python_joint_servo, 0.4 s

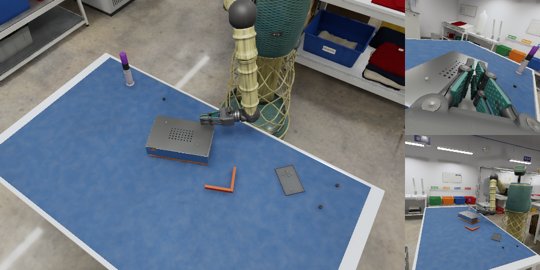R joints 119 0 10 110 89 92 -8, 673 -359 918, 10 -99 -12, -99 -10 -3, 6. Torso joints 642. Base. Camera 1654 -296 2132, -59 -4 -81, -6 100 -1
arm.servo_j([2.072, 0.000, 0.180, 1.917, 1.553, 1.599, -0.136])
arm.gripper.move(0.006)
torso.move(0.642)
base.move(0.000, 0.000, 0.000)

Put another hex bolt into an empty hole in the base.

arm.servo_j([2.028, -0.006, 0.177, 1.893, 1.550, 1.596, -0.116])
arm.gripper.move(0.000)
